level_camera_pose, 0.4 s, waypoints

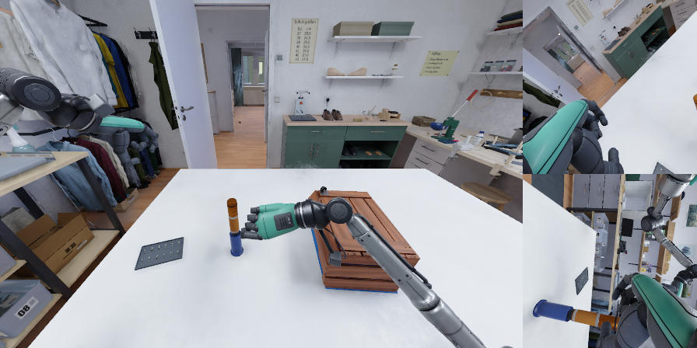R -16 358 345, -48 59 65, -85 -11 -52, 24, tips 16 20 107, 16 74 108, 6 44 74, -10 40 66, -22 39 60. L -307 193 423, 5 98 17, -25 18 -95, 25, tips 16 -19 107, 16 -75 108, 7 -44 74, -10 -40 66, -21 -39 60. Base. Head 0 23. Camera 1331, 0 49 87, 100 0 0
R496590336452559565415489448024t500500500i500500500m500500500r500500500l500500500 L423548356505598517475518405025t500500500i500500500m500500500r500500500l500500500 B500500500 E500500

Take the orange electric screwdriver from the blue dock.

R490606340457517589411511455024 Lm500500499
